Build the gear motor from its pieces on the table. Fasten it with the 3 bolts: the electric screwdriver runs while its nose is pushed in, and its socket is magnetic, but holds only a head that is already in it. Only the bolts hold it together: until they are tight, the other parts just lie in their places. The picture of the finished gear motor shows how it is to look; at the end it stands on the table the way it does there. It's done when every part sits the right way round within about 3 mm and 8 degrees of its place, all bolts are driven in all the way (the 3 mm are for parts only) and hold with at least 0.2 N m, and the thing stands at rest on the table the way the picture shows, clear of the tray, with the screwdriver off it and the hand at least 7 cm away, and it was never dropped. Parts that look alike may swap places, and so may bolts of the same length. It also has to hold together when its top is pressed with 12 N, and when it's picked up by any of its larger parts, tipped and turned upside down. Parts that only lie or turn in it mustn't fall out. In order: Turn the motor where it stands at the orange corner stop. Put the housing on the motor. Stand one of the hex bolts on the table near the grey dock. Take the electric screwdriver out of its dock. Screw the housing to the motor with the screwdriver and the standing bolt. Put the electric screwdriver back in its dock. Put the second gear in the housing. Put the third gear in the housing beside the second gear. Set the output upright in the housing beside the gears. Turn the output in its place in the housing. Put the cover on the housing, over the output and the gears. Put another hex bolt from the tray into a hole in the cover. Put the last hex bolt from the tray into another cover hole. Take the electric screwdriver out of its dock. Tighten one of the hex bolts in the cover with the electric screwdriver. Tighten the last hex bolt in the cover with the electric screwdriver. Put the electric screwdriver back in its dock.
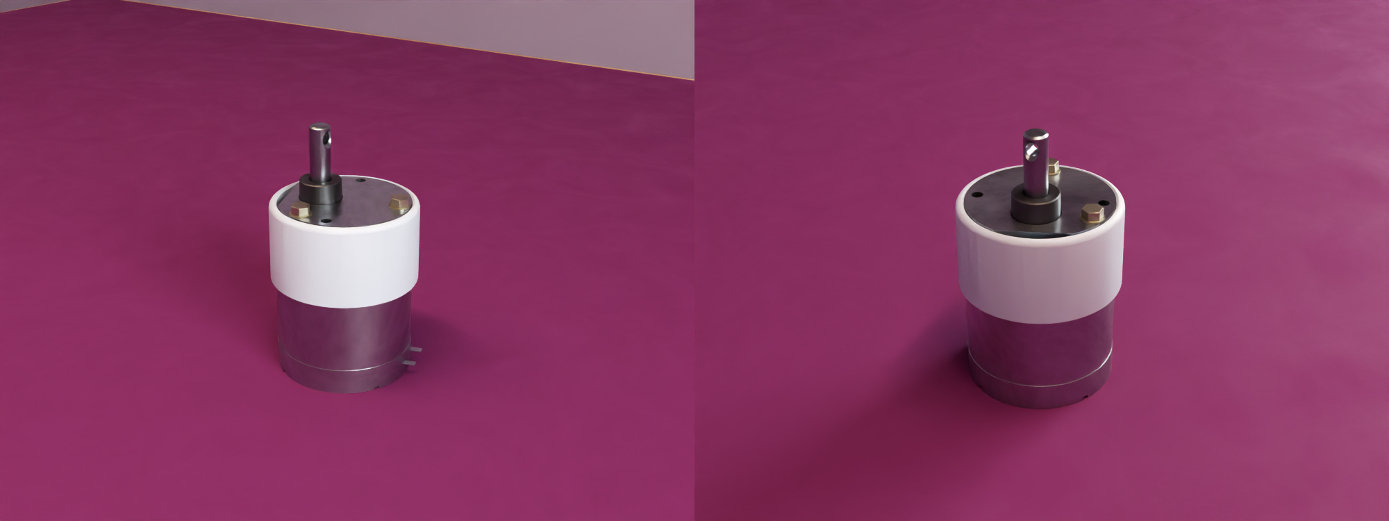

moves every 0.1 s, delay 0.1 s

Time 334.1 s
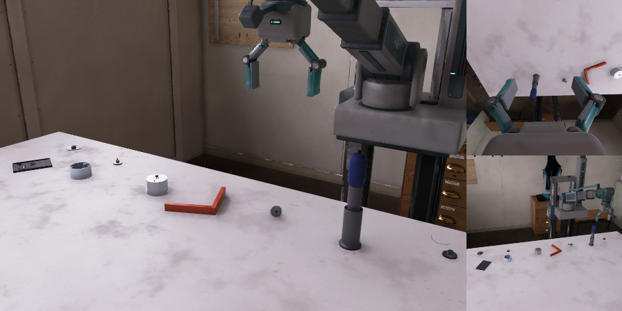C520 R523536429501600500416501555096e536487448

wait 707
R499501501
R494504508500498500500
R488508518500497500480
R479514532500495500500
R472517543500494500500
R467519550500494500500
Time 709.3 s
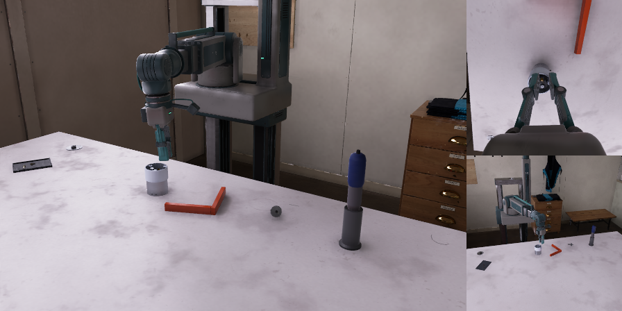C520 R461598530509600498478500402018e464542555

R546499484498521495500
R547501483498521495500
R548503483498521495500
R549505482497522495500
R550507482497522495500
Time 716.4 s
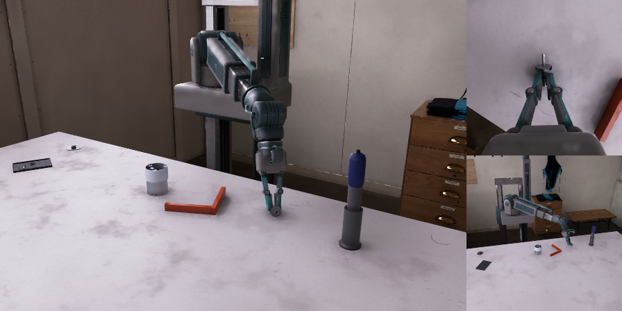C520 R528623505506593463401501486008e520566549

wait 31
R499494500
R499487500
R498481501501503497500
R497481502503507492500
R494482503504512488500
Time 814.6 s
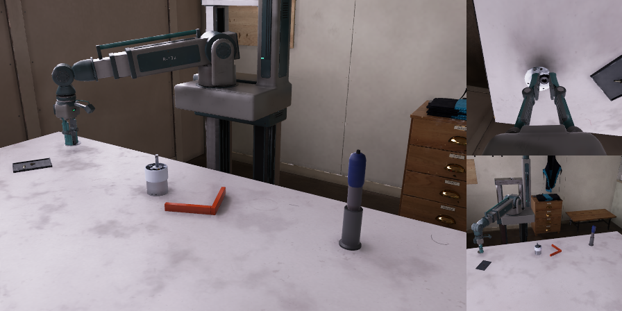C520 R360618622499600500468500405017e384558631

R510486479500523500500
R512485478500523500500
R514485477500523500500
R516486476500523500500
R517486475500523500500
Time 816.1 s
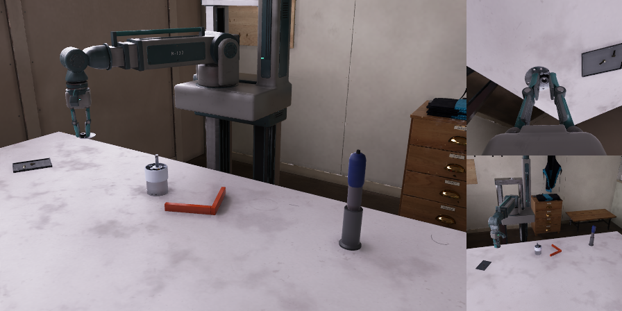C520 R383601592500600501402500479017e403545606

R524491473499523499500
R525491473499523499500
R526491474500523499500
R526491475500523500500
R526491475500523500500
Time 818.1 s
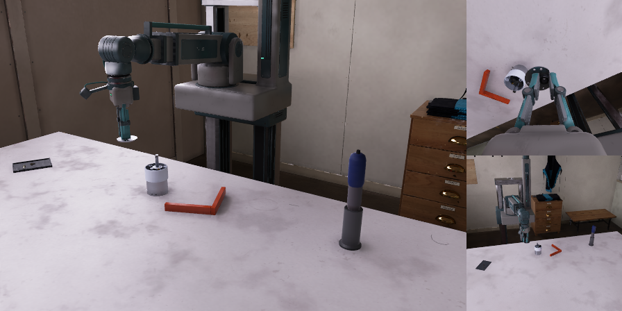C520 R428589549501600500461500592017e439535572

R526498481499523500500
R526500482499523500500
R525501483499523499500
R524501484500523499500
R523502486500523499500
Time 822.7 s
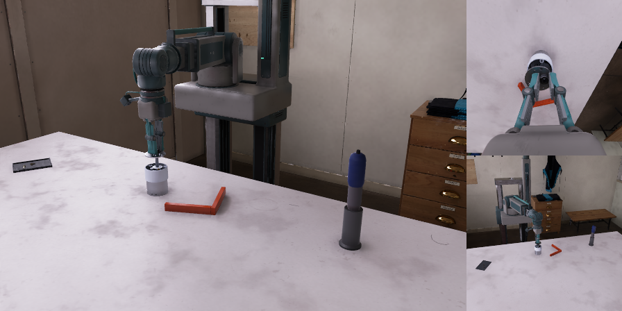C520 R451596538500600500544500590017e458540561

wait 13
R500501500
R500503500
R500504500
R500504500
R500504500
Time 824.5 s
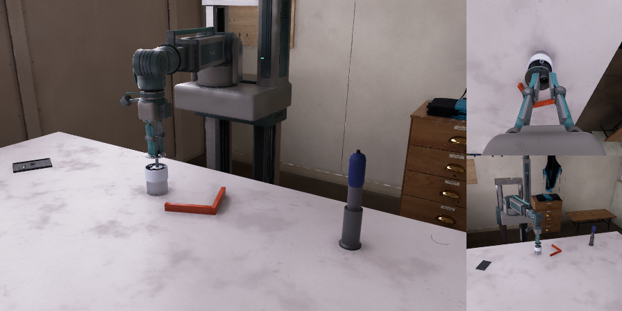C520 R451597538499600500544500590017e458541561

R500504500
R500504500
R500504500
R500504500
R500504500
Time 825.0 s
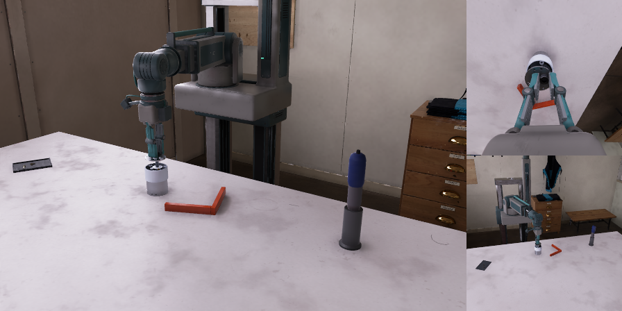C520 R451599538499600500544500590017e458542561

R500504500
R500504500
R500504500
R500504500
R500504500
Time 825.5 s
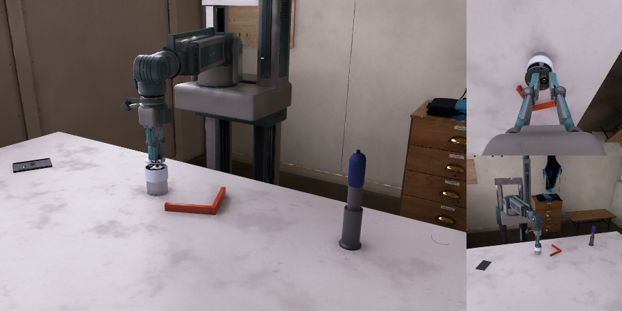C520 R451601538499600500545500590017e458544561

R500504500
R500504500
R500504500
R500504500
R500504500
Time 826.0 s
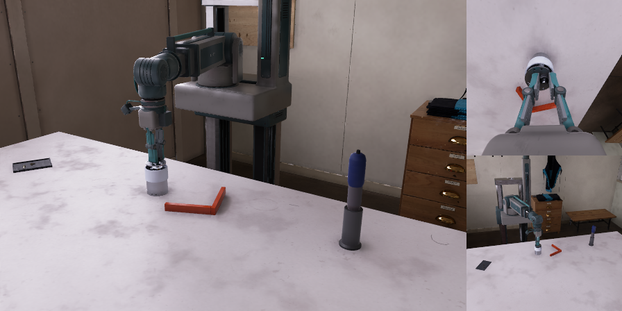C520 R451603538499600500545500590017e458545561

R500504500
R500504500
R500504500
R500504500
R500503500
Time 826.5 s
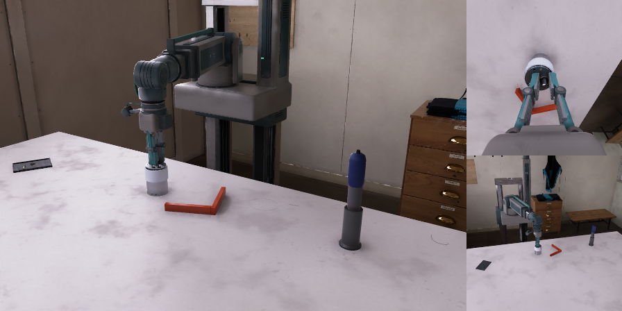C520 R451605538499600500545500590017e458547561

R500503500
R500503500
R500504500
R500504500
R500504500
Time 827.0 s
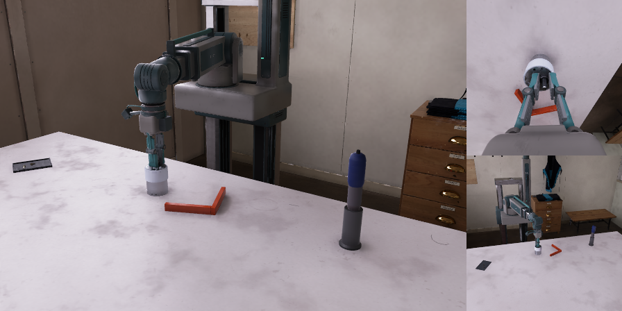C520 R451606538499600500545500590017e458548561

hold
hold
R500503500
hold
hold
hold
hold
R500504500
hold
R500503500
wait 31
R500504500500500500515
R500504500500500500511
hold
hold
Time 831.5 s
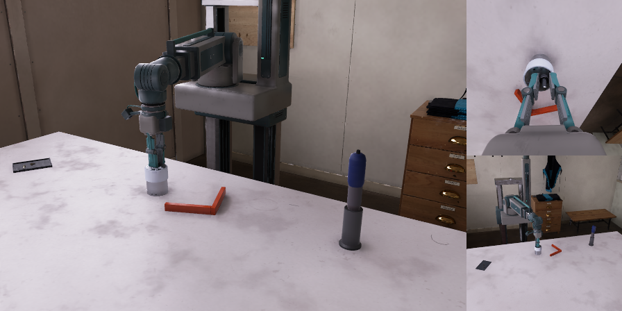C520 R451606538500600500545500590028e458548561

R500503500
hold
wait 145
R500502500
R500496500
R500488500
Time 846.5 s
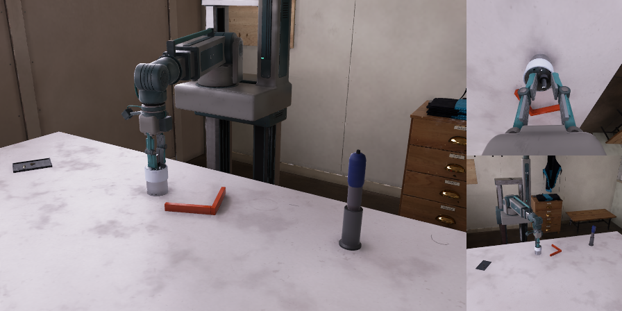C520 R451606538499600500544500590027e458548561

R500478500500501500500
R498472500500503500485
R489473504500508499500
R477477508499514498500
R463483516499519498500
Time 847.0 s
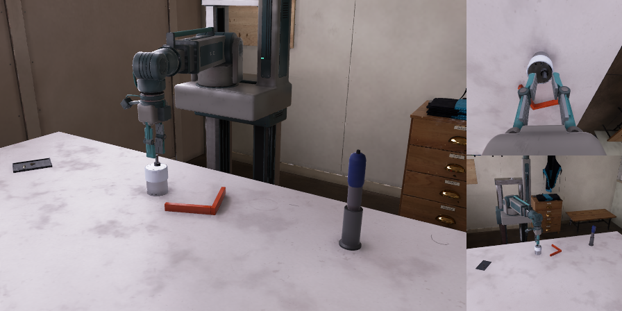C520 R450597538500600500548500588027e457541561

R452489521498521498500
R444495525499521498500
R440500526499520498500
R439503526499519499500
R440505526498519499500
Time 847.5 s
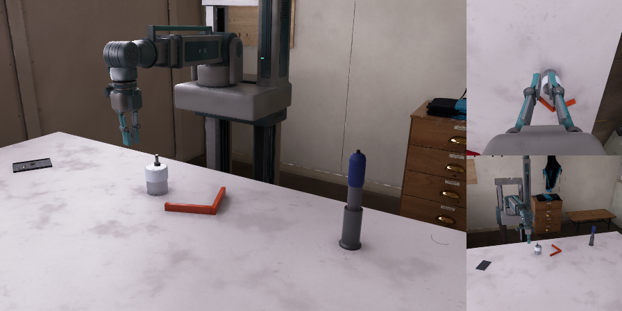C520 R427593547503600497573499568013e435538571

R441506526498518500500
R442506526499518500500
R442507525499518500500
R441508524499518500500
R442510524498518500500
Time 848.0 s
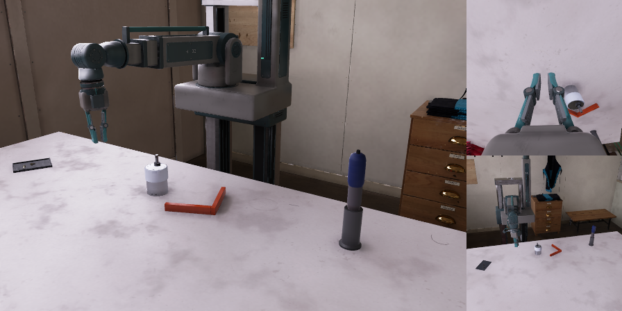C520 R404595557504600494587500549013e418539579

R442511523498517500500
R443512523498517500500
R442513523498517500500
R442514523498518500500
R443515523498518500500
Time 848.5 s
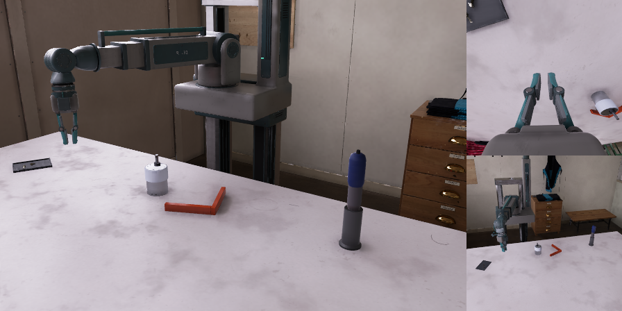C520 R377600568502599490598500522013e392544590

R444516524499519500500
R445517524498519500500
R446520524498520501500
R447524523498521501500
R455526520498521501500
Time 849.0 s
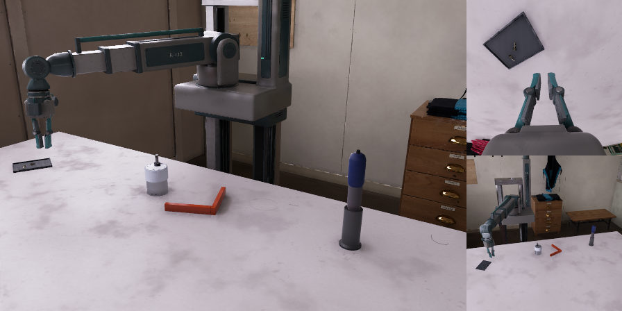C520 R355607577500599486600499496013e376549597

R465527516498519501500
R479525511499514501500
R490522505499509501500
R497515502
hold
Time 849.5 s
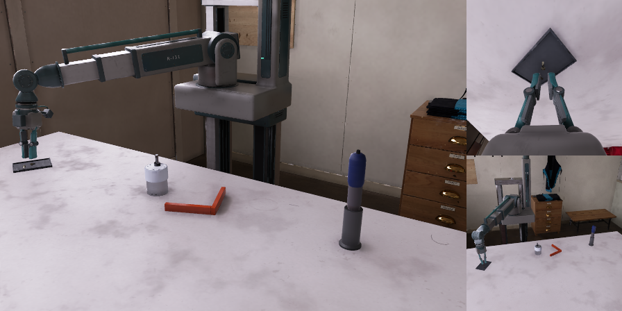C520 R341619583496599484596500471013e366560603

hold
hold
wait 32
R500501501
R500502502
R501504504500499500500
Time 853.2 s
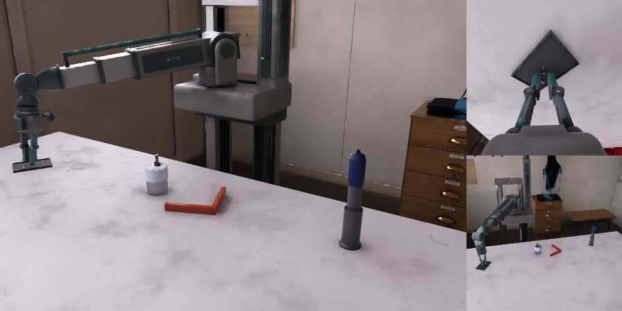C520 R341620583495599484596500470013e366561603

R501505504
R500506503
R500506501
R500506499
R500506499
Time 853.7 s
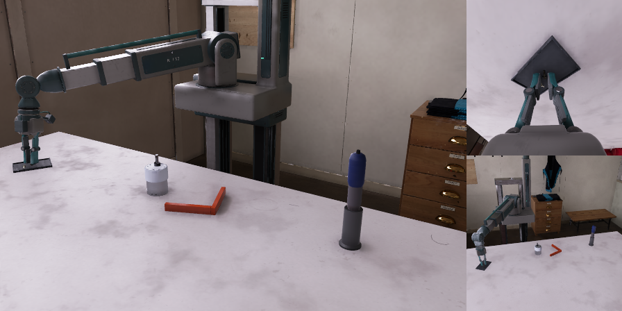C520 R341622584495599484596500471013e366562604

R499504498
R499503497
R499501496
R498501496
R498501497
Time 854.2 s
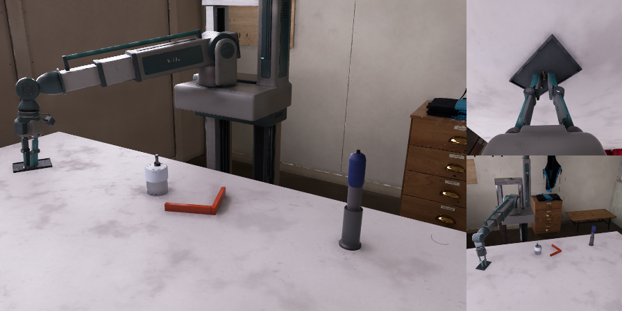C520 R341623583495599484596500471013e366564603

hold
R499501499
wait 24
R500501499
hold
hold
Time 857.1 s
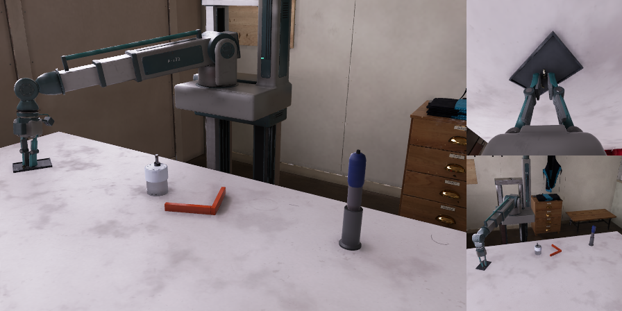C520 R341623583495599484596500471013e365564602

hold
hold
R500501499500500500493
R500501500500500500493
R500501500500500500493
R500501500500500500489
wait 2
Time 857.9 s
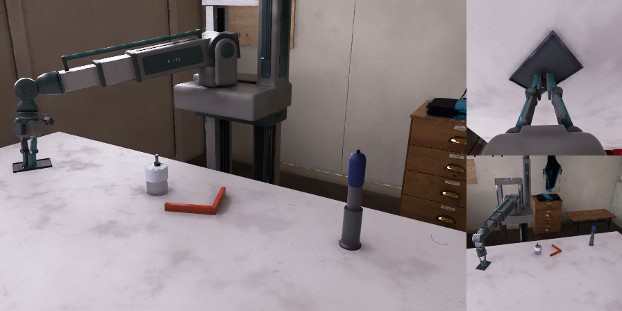C520 R341623582495599485596500471009e365564602

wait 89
R500497500499500500500
R501490499498499499500
R506481497495497498500
R515475492492493495500
R526473487488489493500
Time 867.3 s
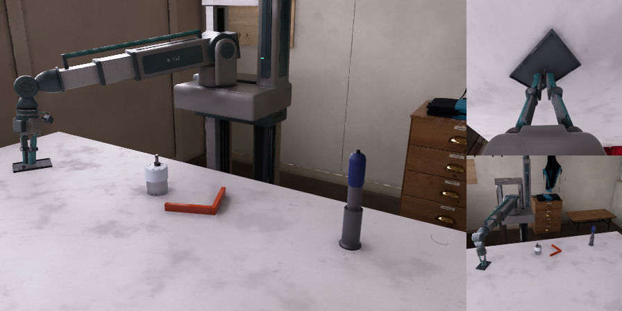C520 R341621582496598482596499472008e365561603

R536474481486485493500
R543477477485484493500
R547480475485483493500
R549482474485483492500
R550483474485483492500
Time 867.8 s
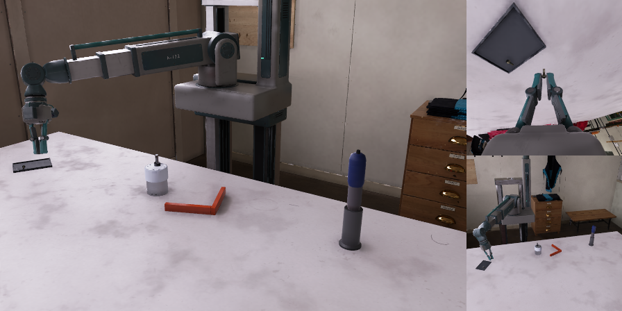C520 R356610574511593465599486493008e372555605

R551484474485482493500
R552485475485482493500
R551486475485482493500
R550487475485483493500
R550489474486483493500
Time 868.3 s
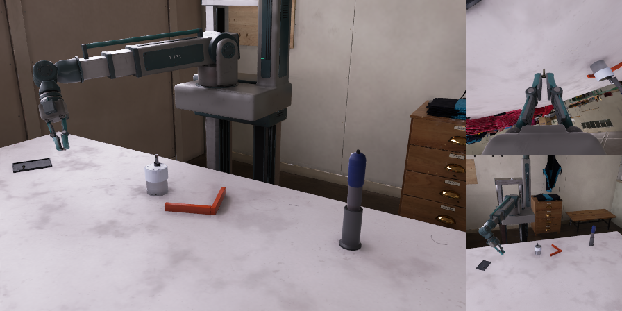C520 R378603564531582451595478523008e382555603

R550490474486483493500
R551491474485483492500
R551492474485483492500
R550493475485483492500
R549492476485483492500
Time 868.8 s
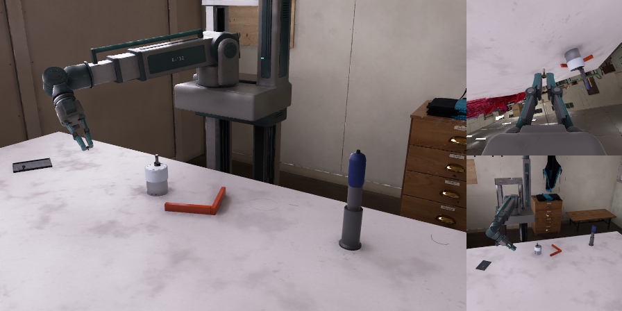C520 R402598552554564446581477553008e392559595

R548493477485483492500
R548494477485484491500
R547495477485484491500
R546498478485484491500
R545499478485485490500
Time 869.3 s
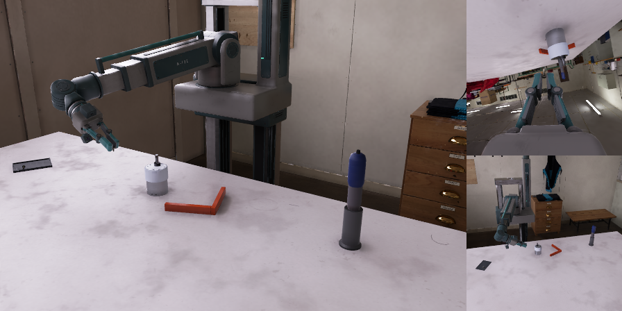C520 R421595543572547448565481574008e398565587

R543501479485485490500
R541503480484486489500
R539505481484487488500
R534508482485489487500
R527511486486492487500
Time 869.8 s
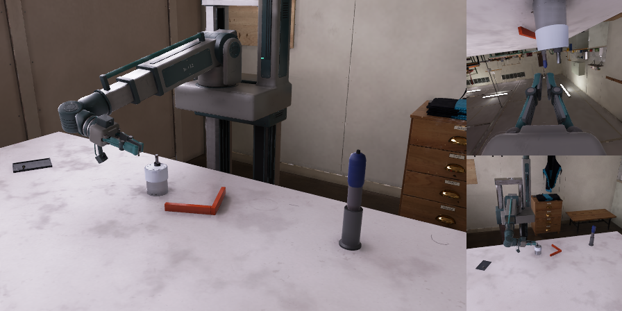C520 R439596534588523458545492589008e406576575

R517514490488494489500
R509517495492497493500
R503516498
hold
hold
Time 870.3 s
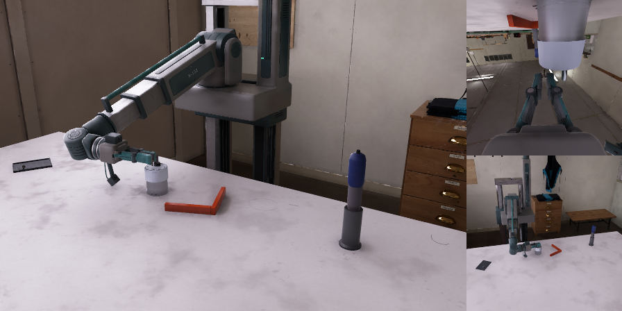C520 R447602530593504463537501593008e409591568

hold
hold
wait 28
R500501500499500499500
R500503500
R500503501498500498500
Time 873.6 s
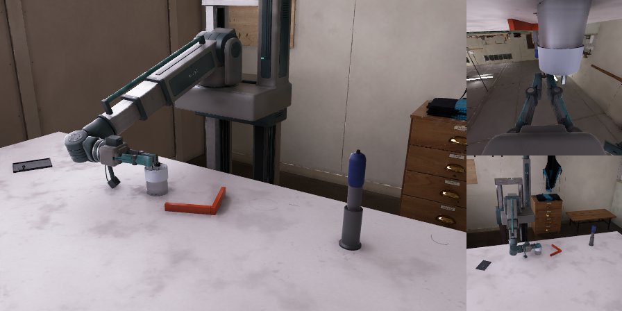C520 R447603530593504463537501593008e409591568

hold
hold
hold
hold
hold
hold
hold
hold
hold
hold
hold
hold
hold
hold
hold
hold
R501500500
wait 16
R500501500
hold
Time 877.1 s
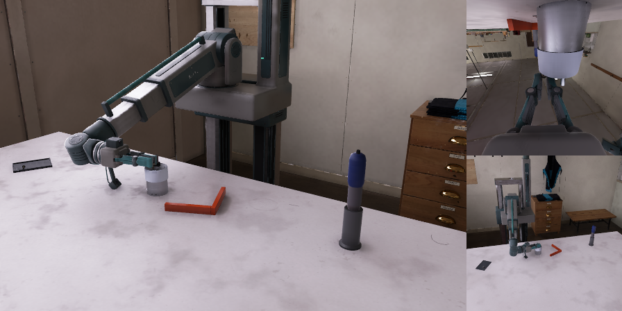C520 R447603530593502463537502593008e409593568

hold
R500501500
hold
R500501500
hold
R500501500
hold
R500501500
R500501500
hold
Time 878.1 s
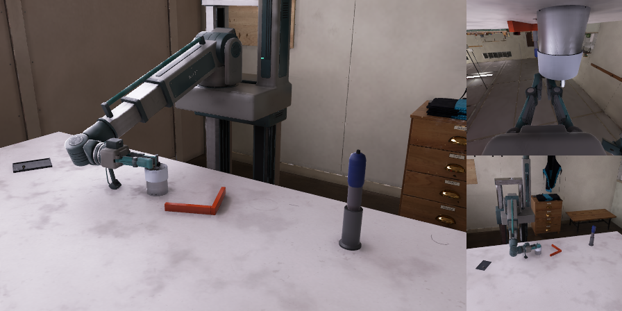C520 R447604530593502463537502593008e409594568

R500501500
R500501500
hold
R500501500
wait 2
R500501500
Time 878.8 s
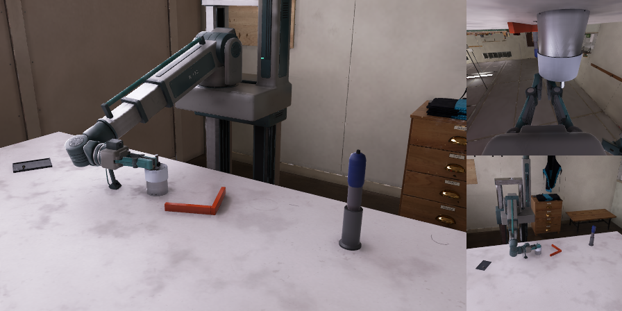C520 R447605530593502463537502593008e409594568

hold
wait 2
R500501500
hold
hold
R500501500
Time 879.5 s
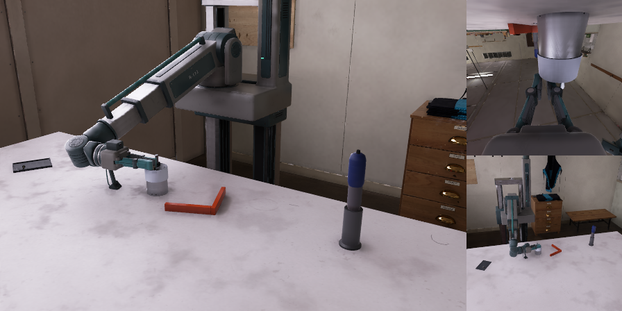C520 R447605530593502463537502593008e409595568

hold
hold
R500501500
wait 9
R500500500500500500514
R500500500500500500506
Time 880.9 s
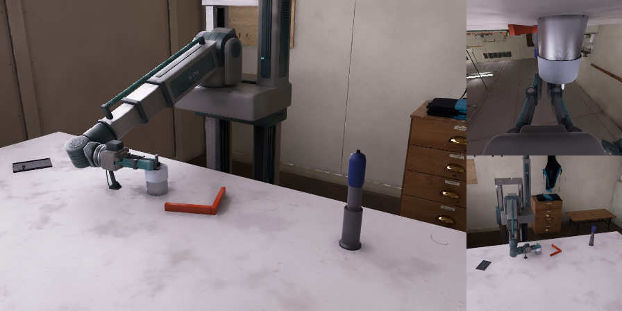C520 R447606530593502463537502593008e409595568

hold
hold
hold
hold
hold
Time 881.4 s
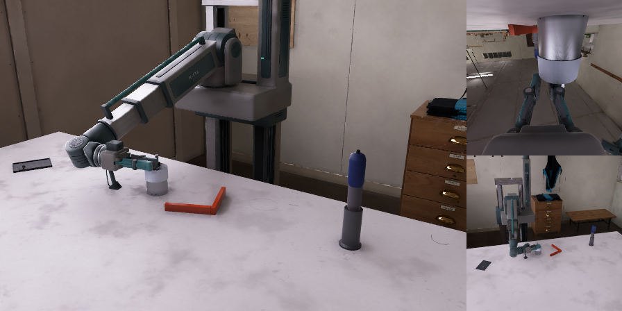C520 R447606530593502463537502593014e409595568

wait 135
R500496500
R500490500499500501500
R498485500495501502500
R496484501490502505500
R491485503486503508503
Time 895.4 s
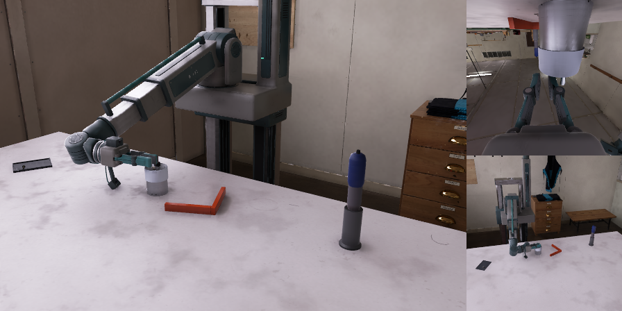C520 R447602530592502462538507592014e409591569

R486487506483505511503
R480489509482506512503
R475491511481506513495
R471493512482506514500
R469494513483506515500
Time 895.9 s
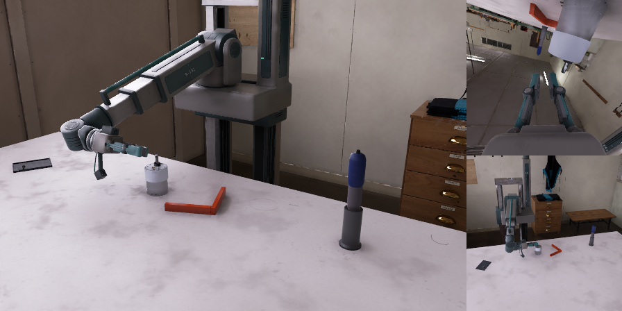C520 R439597534589507454541534585012e406586575

R468496514484506516500
R467497515484506517500
R466498515485505518500
R465499516486505519500
R465500516488504520500
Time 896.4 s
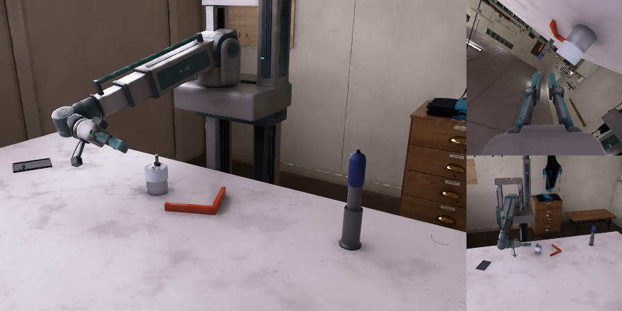C520 R424596540581517443534565568013e396579587

R464502515489503520500
R463502515489502521500
R463503515490501521500
R463503515491500522500
R463504515492500522500
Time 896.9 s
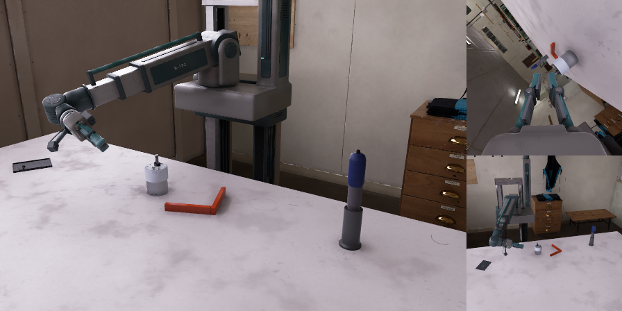C520 R408597547571531437513583555013e387573596

R463504515493499523500
R462505516495498523500
R462505517496496523500
R462505517497495523500
R463505517498494523500
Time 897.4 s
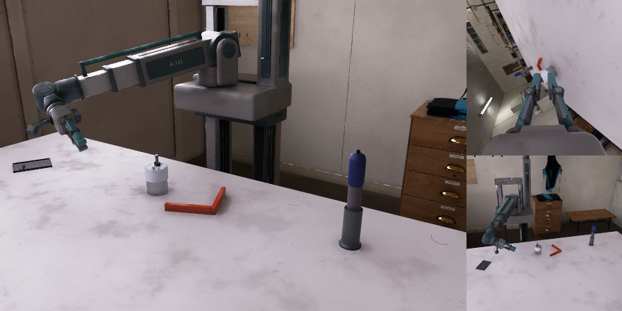C520 R393599553561546436485587548013e380568601

R463505516499494523500
R464505515500493523500
R465505515500492522500
R466505515501490522500
R467506515503489521500
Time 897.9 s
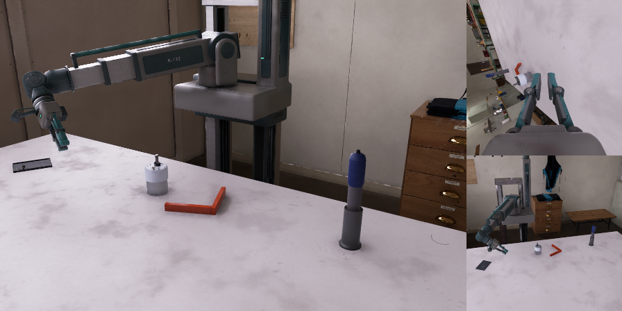C520 R376601560548565441449575542013e371560604

R468507515504489521500
R468507515505488520500
R469508515505488519500
R469509514506487519500
R471509513507486518500
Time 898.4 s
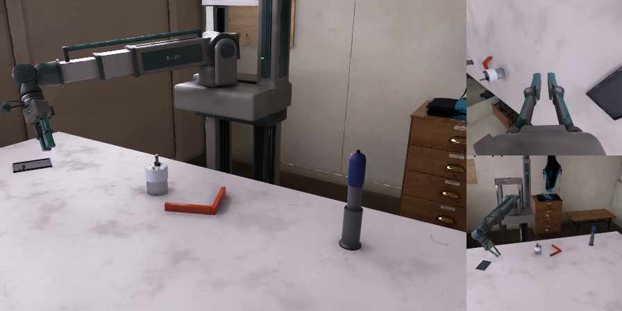C520 R362604566536581454423554534013e365556603

R472507513508485518500
R474507512509485516500
R474508512509485516500
R475510512510484515500
R476510512511484514500
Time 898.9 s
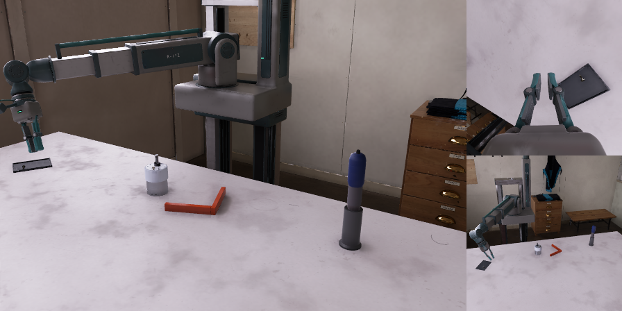C520 R350608572523593471406529520013e360553599

R478509511511483513500
R480509510512483512500
R481509509512483511500
R482510509513483510500
R484511508513482510500
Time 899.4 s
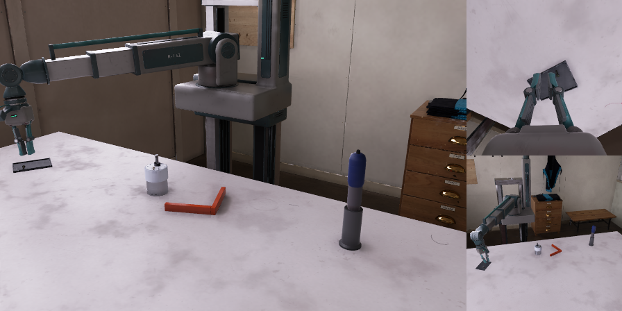C520 R342612576512599490401512501013e358554594

R487511507513482509500
R490510505513482508500
R493509504513484507500
R496510503511487505500
R498513502507491504500
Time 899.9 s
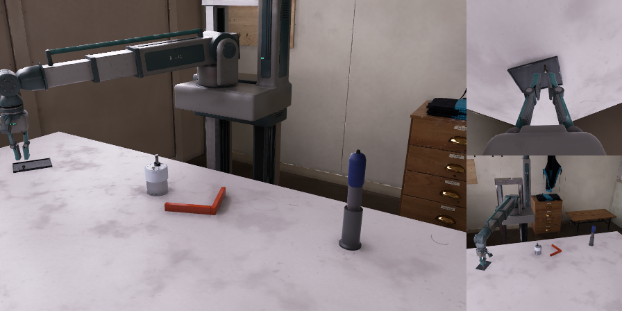C520 R337616578499600510403502476013e359557586

R499512502504495502500
R500508501
R500503500501499500500
hold
hold
